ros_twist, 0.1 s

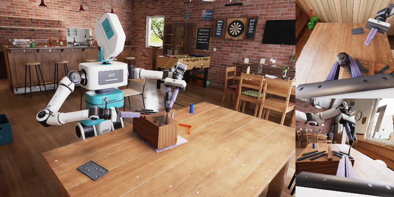R 481 -22 993, 42 90 -11, 90 -43 0, 2. L 592 115 1063, 15 -56 -82, -97 -26 0, 34. Base. Camera 1385 -744 1457, -72 63 -30, 65 76 4

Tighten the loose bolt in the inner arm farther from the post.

right_twist: {linear: {x: 0.000, y: 0.000, z: 0.000}, angular: {x: 0.00, y: 0.00, z: 0.00}}
right_gripper: {position: 0.000}
left_twist: {linear: {x: 0.000, y: 0.000, z: 0.000}, angular: {x: 0.00, y: 0.00, z: 0.00}}
left_gripper: {position: 0.024}
cmd_vel: {linear: {x: 0.000, y: 0.000}, angular: {z: 0.00}}
